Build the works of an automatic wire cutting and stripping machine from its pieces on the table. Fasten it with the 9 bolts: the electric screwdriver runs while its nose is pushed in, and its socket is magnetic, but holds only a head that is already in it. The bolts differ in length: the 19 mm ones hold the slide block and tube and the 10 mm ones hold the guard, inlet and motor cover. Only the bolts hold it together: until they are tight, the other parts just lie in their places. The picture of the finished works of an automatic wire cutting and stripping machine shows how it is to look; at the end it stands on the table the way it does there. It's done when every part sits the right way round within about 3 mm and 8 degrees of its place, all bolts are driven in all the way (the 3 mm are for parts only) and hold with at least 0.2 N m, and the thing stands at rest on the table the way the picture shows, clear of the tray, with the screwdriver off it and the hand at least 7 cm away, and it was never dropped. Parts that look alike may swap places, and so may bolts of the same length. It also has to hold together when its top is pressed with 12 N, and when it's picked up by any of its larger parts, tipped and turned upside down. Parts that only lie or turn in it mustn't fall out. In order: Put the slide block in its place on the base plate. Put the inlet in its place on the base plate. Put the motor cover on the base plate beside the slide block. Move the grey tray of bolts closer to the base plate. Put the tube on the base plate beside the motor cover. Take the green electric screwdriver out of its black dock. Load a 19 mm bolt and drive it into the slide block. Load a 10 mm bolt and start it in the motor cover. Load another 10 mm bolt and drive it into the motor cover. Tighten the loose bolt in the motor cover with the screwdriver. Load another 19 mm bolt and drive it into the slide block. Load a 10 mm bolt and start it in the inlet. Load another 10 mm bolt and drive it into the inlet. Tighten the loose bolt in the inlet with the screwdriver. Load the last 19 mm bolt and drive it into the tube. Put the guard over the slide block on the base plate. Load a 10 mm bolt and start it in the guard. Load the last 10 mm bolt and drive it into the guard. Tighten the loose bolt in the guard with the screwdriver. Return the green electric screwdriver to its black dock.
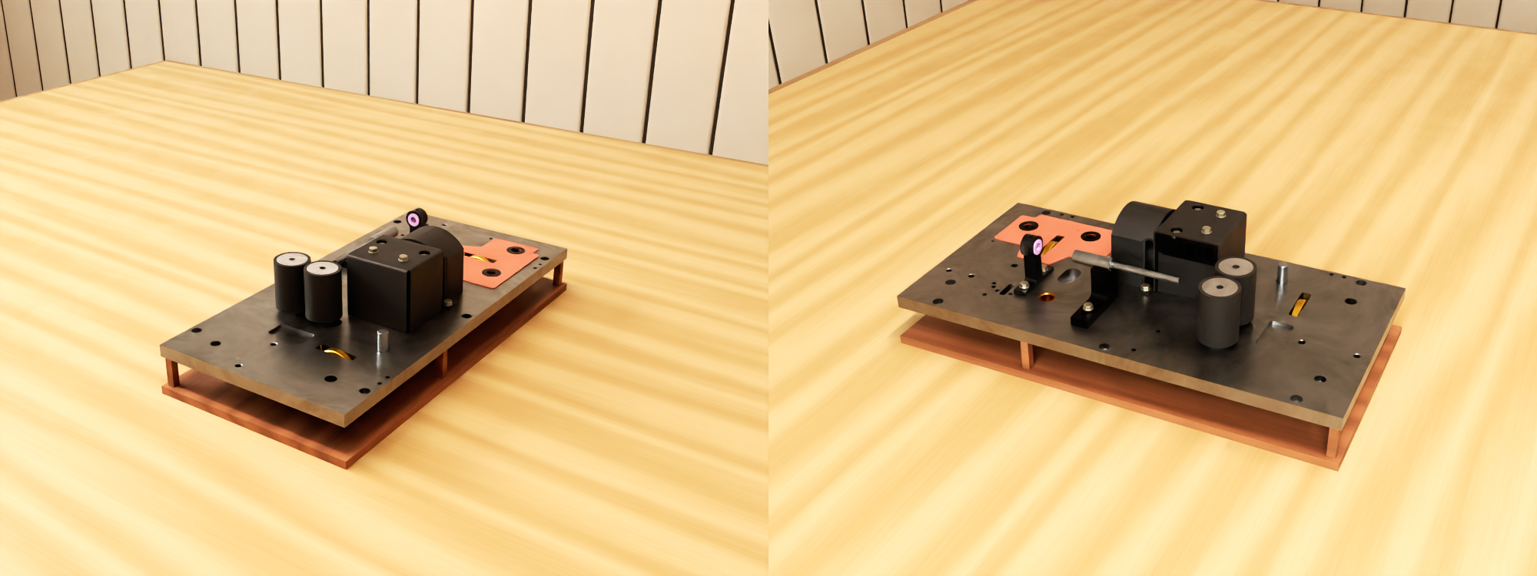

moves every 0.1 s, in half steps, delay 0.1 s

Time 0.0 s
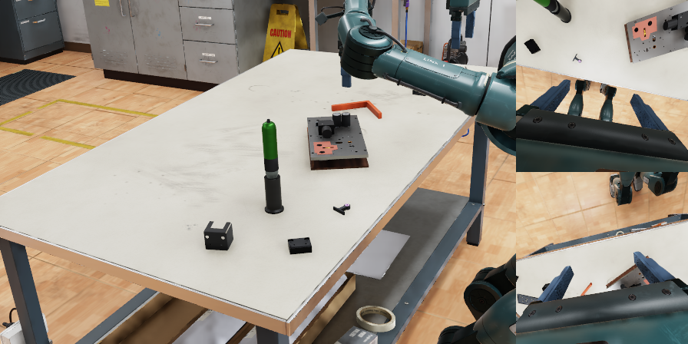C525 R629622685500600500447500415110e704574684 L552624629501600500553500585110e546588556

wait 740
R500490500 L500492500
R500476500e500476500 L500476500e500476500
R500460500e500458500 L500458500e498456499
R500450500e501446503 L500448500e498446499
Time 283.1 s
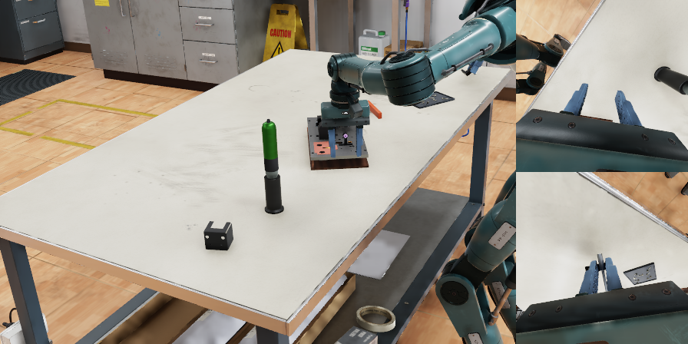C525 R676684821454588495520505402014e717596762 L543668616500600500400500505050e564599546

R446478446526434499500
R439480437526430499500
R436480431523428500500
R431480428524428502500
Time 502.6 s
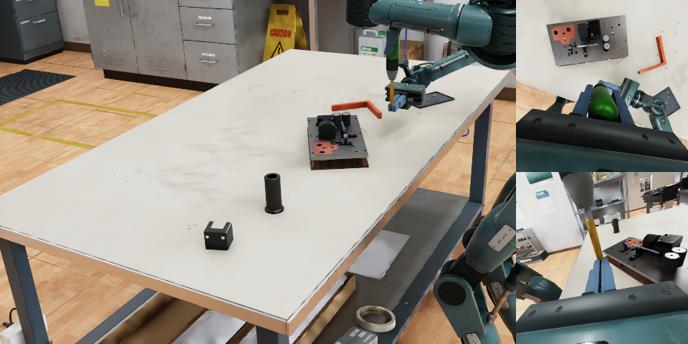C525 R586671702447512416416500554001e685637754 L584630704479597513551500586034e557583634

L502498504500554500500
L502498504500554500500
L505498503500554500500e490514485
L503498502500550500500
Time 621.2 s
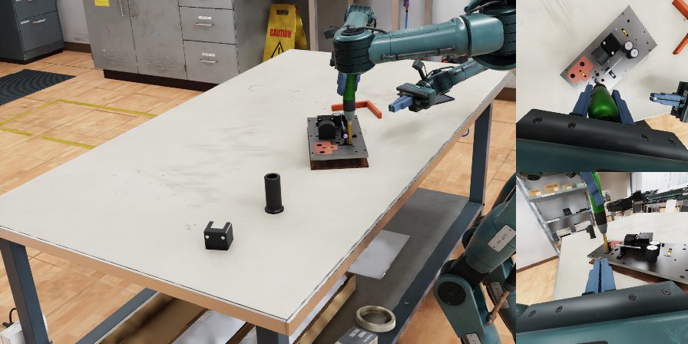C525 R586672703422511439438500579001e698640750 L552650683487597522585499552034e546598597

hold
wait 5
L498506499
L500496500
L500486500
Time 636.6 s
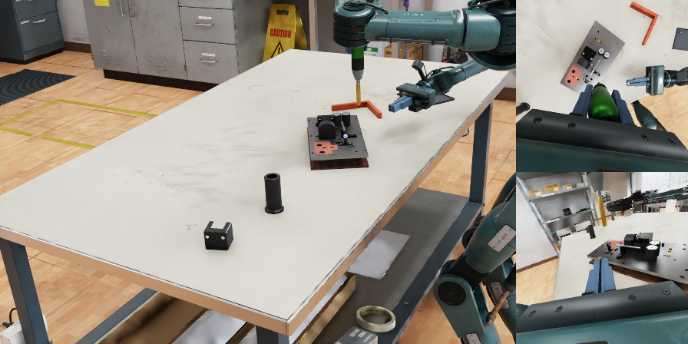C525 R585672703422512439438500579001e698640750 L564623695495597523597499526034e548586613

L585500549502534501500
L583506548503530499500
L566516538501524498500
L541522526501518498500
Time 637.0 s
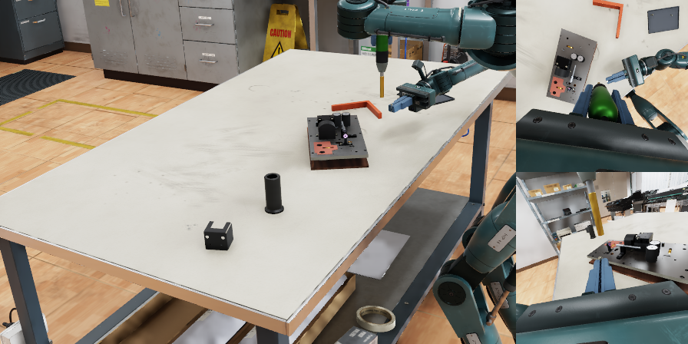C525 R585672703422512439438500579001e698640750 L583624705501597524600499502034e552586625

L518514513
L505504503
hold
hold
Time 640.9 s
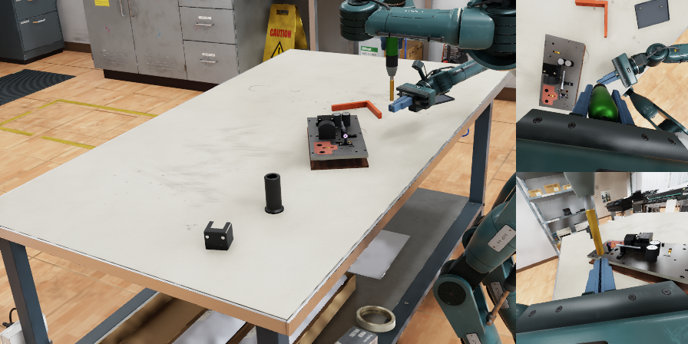C525 R585672703422512439438500579001e698640750 L586629706501597525600500495034e552588625

L498506499
L501500503
L501498503
L498498499
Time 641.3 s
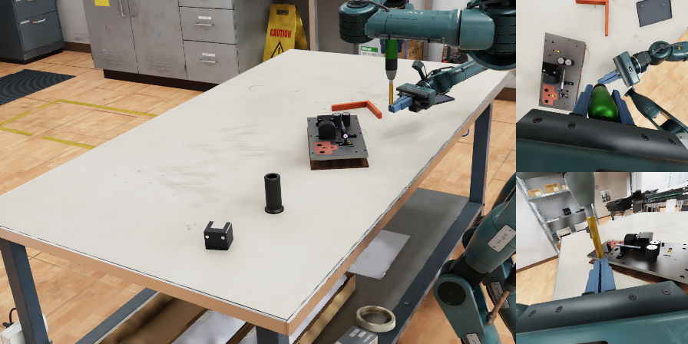C525 R585672703422512439438500579001e698640750 L586630706502597525600499496034e552589625

L498498496
L500498496
L503498495
R500498500 L505498496
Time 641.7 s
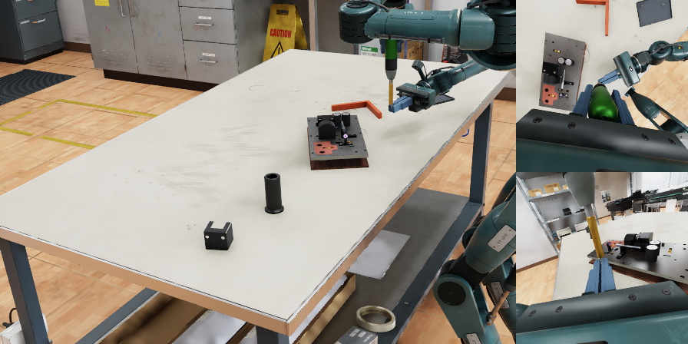C525 R585672703422512439438500579001e698640750 L586630705502597525600499496034e552589625

L504498498
L504498500
L503500502
L500500504
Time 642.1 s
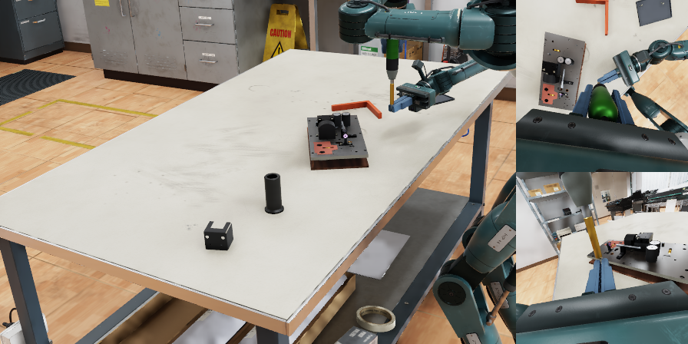C525 R585672703422512439438500579001e698640750 L586630705502597525600499496034e552589625

L498500503500486500500
L496500500500466500500
L495500497500454500500
L496500495500448500500
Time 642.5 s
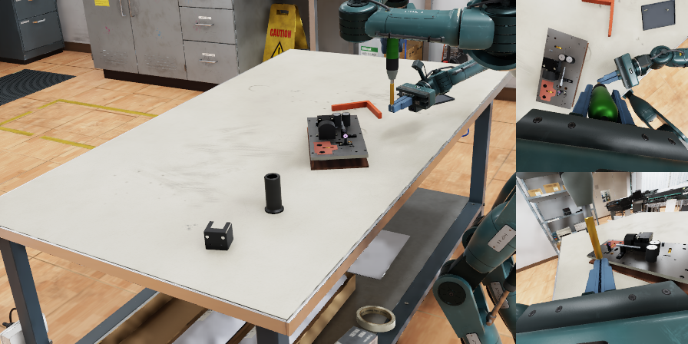C525 R585672703422512439438500579001e698640750 L586630706498597525599499512034e552588626

L498500496500446500500
L498500496500444500500
L497498498500444500500
L495498497498446499500
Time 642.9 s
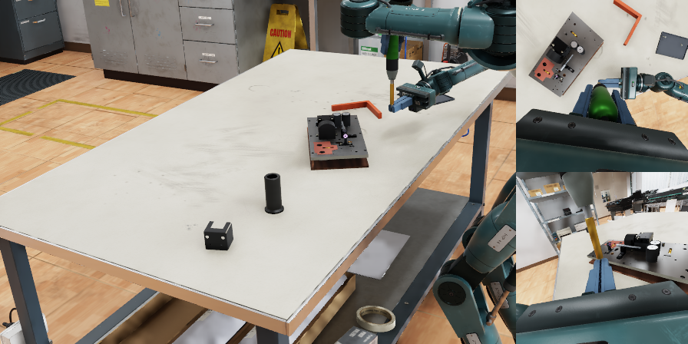C525 R585671703422511439438500579001e698640750 L585630705486597522583500556034e554586629

L495496497498446499500
L498498496500444500500
L499498495500444500500
L499498495500446500500
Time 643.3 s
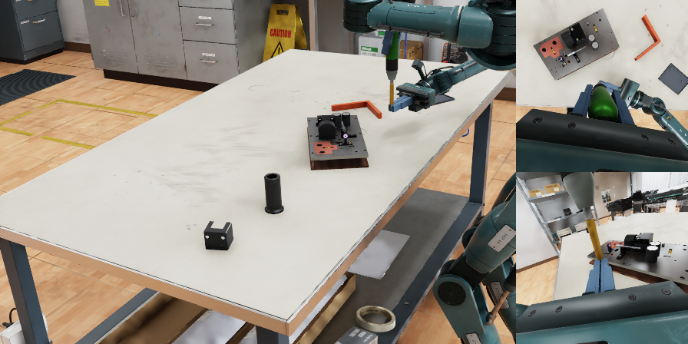C525 R585671703422511439438500579001e698640750 L584630704480597515558499582034e556585633

L498498496498454499500
L499498497498466499500
L501498498500494500500
L502498501500524500500
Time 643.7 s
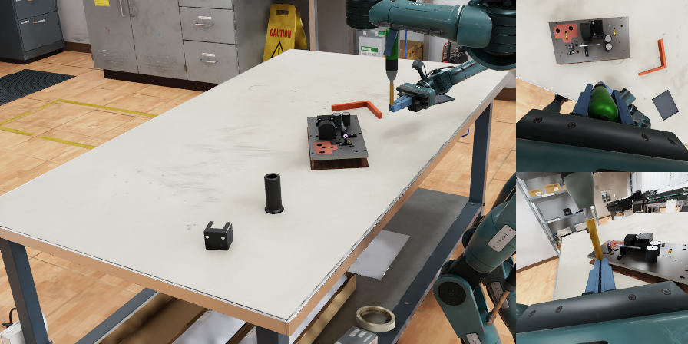C525 R585671703422512439438500579001e698640750 L583630704476597508531500595034e557584635

L501498503498544499500
L502498504498552499500
L503498502500556500500
L504496500500556500500
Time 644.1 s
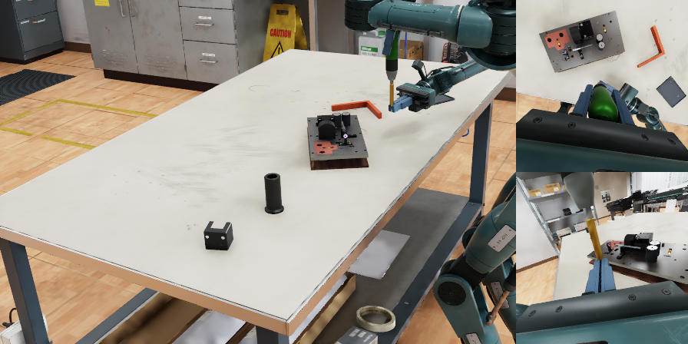C525 R585672703422512439438500579001e698640750 L584630705481597515560500580034e555585631

L504496500500552500500
L503498502497548501500
L503498502497530501500
L502500501498506499500
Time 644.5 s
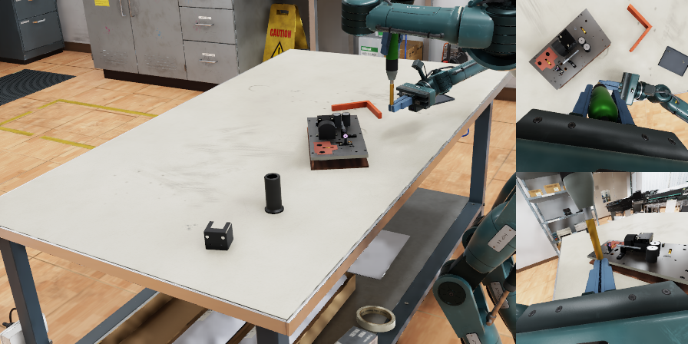C525 R585671703422511439438500579001e698640750 L585630705487597522585499552034e554586629

hold
hold
hold
hold
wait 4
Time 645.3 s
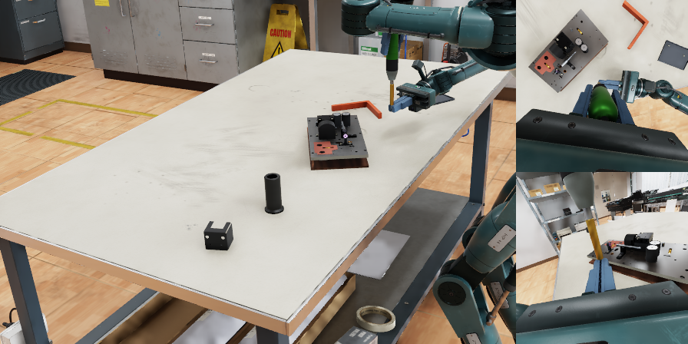C525 R585672703422512439438500579001e698640750 L585630705487597522585500552034e554586629

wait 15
R500500500500500500515
R500500500500500500508
hold
hold
hold
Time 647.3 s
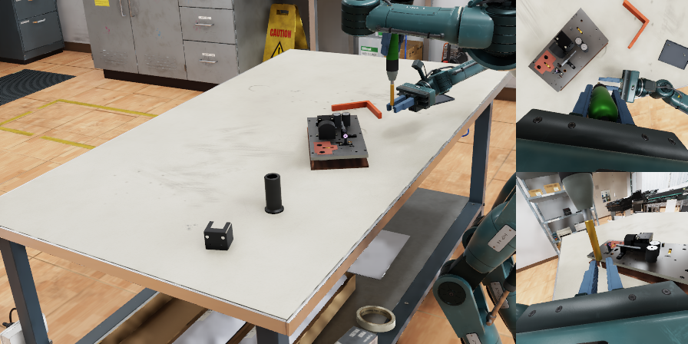C525 R585672703422512439438500579016e698640750 L585631705488597521585499552034e554586629

hold
hold
hold
hold
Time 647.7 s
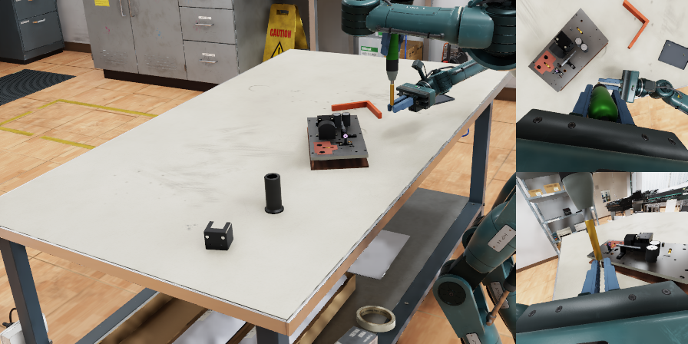C525 R585672703422512439438500579009e698640750 L585631705488597521585499552034e554586629

R510498506 L500488500
R522496517502500501508 L500474500
R536494534512500495500 L484464496
R544496548526498487510 L460464489
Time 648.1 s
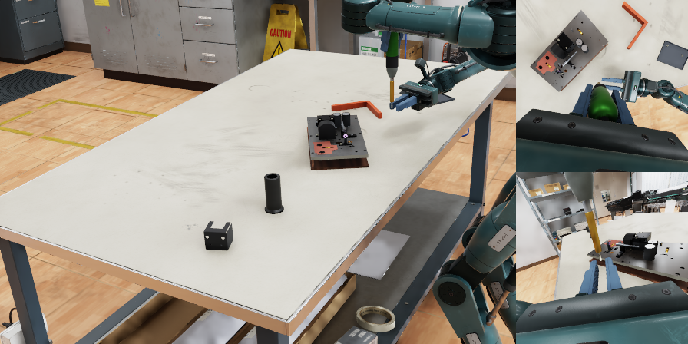C525 R591671708422518440438497578021e702636752 L582625705488597521585499552034e554584628

R548496557541494480500 L440478484
R551496564551490476500 L437498482
R555496573557486473507 L437510480
R557496578559482469500 L437518478
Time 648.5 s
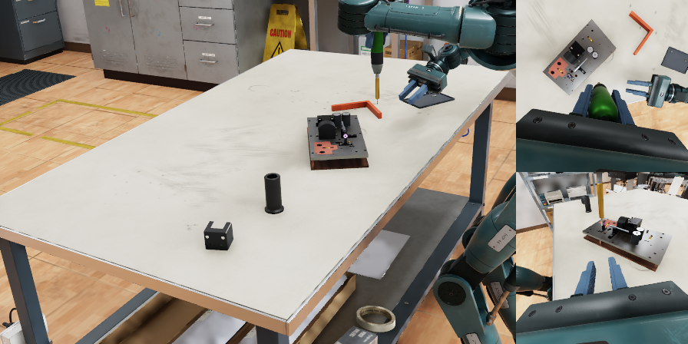C525 R603670723434553448430479568031e706612763 L568625701488597521585499552034e550584620

R555498582558480467506 L437524478
R553502585560476463500 L441530482
R554502586560472460507 L451534486
R555498585556470458500 L467544490
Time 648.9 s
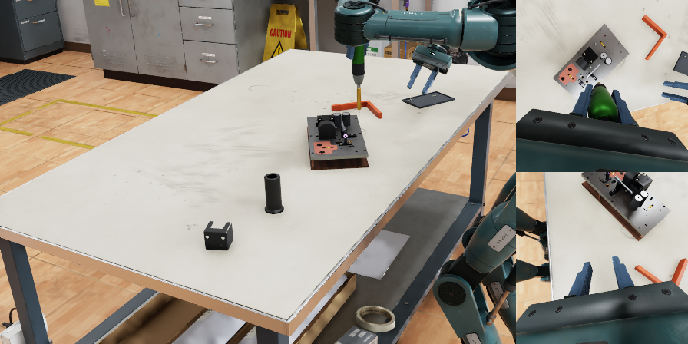C525 R613670739457583466415475546044e708601765 L558632697488597521585499552034e548588613

R557496578553468456506 L481552494
R558494568546466455500 L492546498
R555494552540470458500 L498532499
R548496532528478468500 L503516499
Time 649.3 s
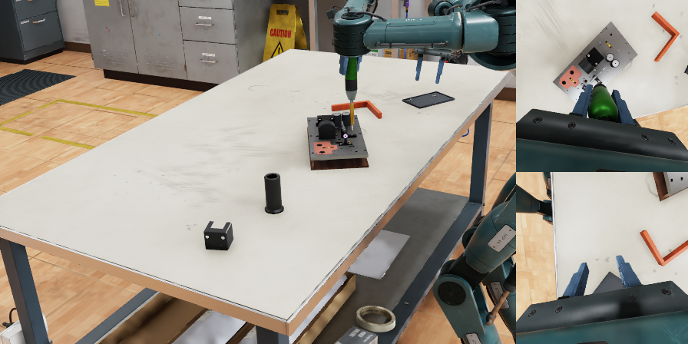C525 R625668754490599493402492519050e704599766 L555642696488597521585499552034e547594611

R536498514516484479500
R519500504
R504500500502498497500 L500496500
hold
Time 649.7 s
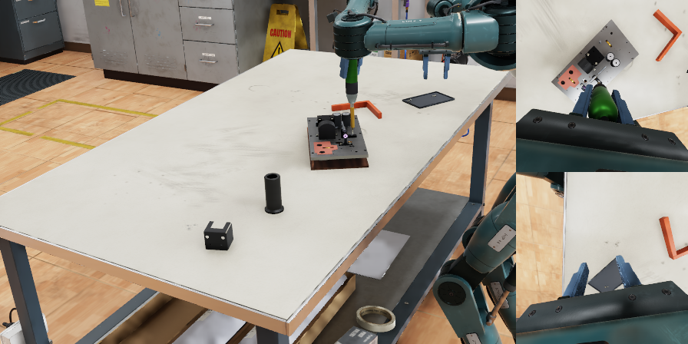C525 R630668756500600501401499512050e704599766 L555642696488597521585499552034e547594611

hold
hold
hold
hold
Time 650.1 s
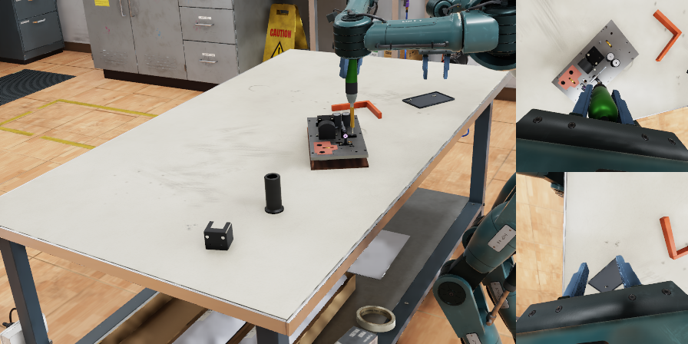C525 R630668756500600501401500512050e703599766 L555642696488597521585499552034e547594611

hold
hold
hold
hold
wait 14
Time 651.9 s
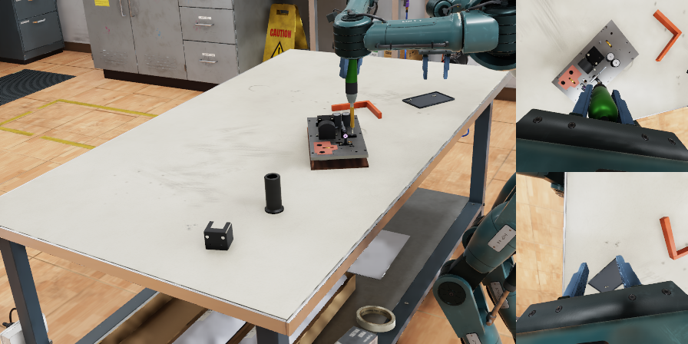C525 R630668756500600501401500512050e703599766 L555642696488597521585499552034e547594611

hold
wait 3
L500504500
L501508503502500501500
L501508503
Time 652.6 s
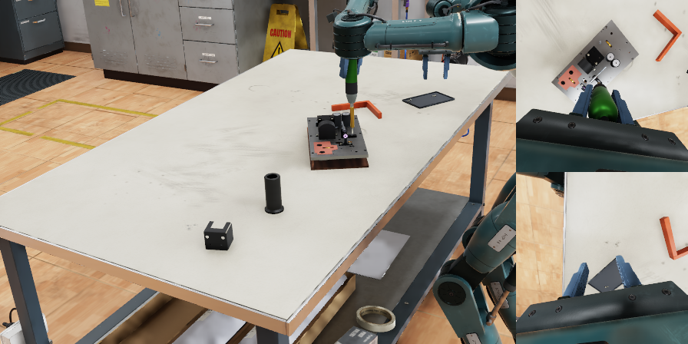C525 R630668756500600501401500512050e703599766 L555643696488597521585499552034e547594611

L499504502
hold
hold
hold
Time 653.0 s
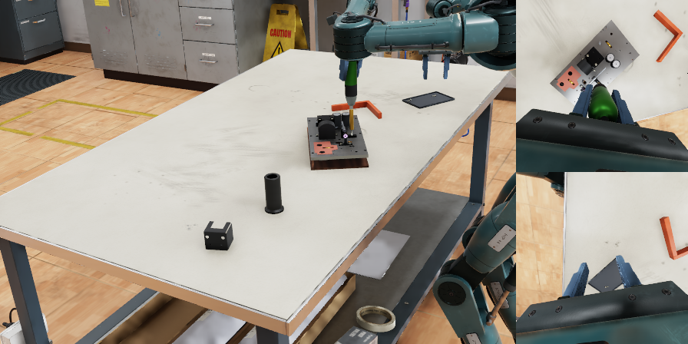C525 R630668756500600501401500512050e703599766 L555644697488597522585499552034e547595611

hold
hold
hold
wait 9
L500502500
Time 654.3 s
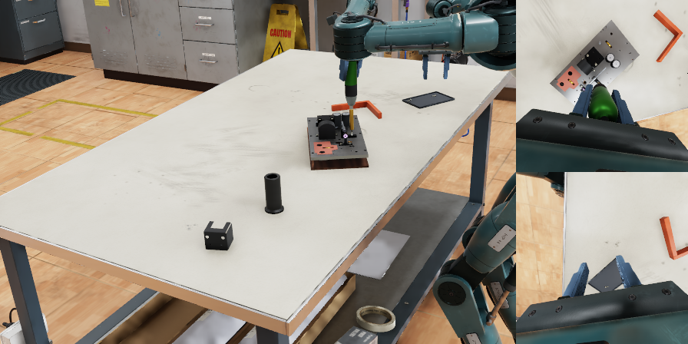C525 R630668756500600501401500512050e703599766 L555644697487597522585499552034e547595611

L500506500
L502508501
L502508501
L500508500
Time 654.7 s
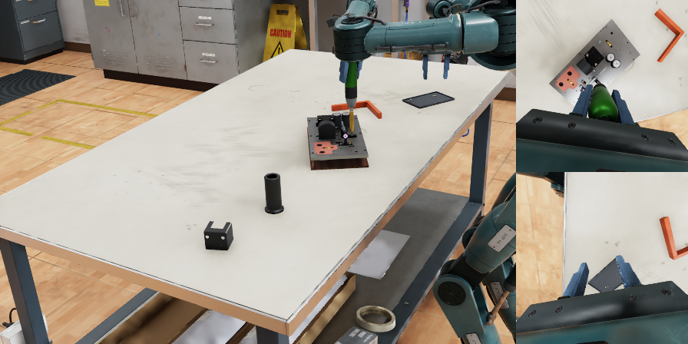C525 R630668756500600501401500512050e703599766 L555646697487597522585499552034e547596611

L501504498
hold
hold
L500502500
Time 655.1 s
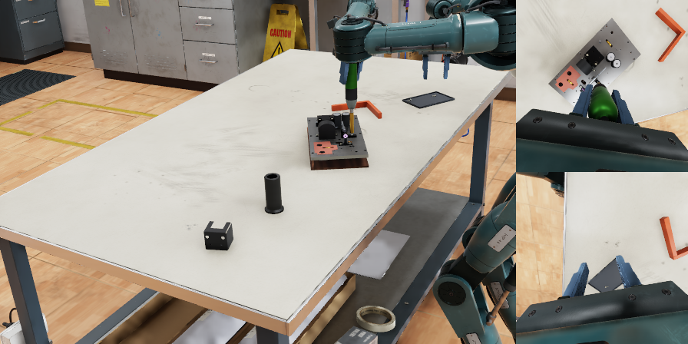C525 R630668756500600501401500512050e703599766 L555647697487597522585499552034e547596611

hold
hold
hold
hold
L500504500
hold
hold
hold
L500504500
hold
hold
hold
hold
L500504500
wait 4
L499506502
hold
hold
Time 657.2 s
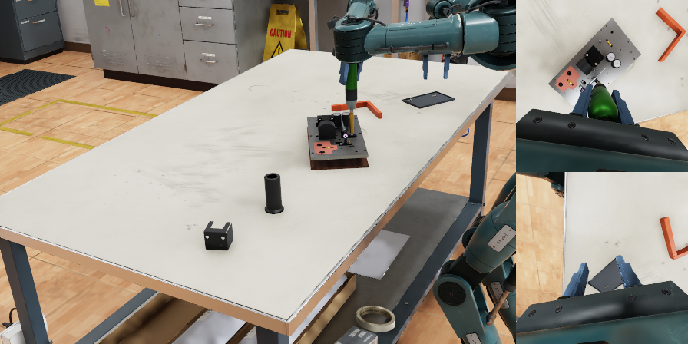C525 R630668756500600501401500512050e703599766 L555647697487597522585499552034e547596611

hold
hold
hold
hold
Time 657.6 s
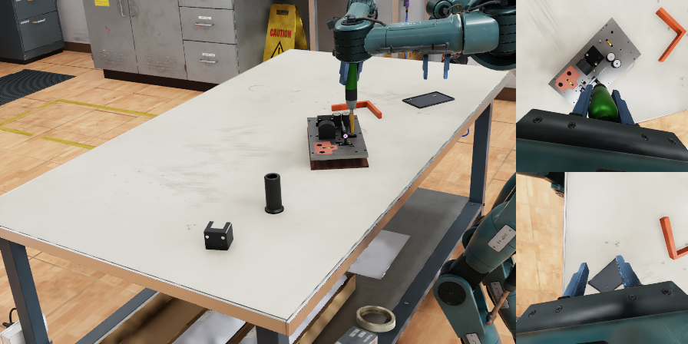C525 R630668756500600501401500512050e703599766 L555647697487597522585499552034e547596611

hold
hold
L499506502
hold
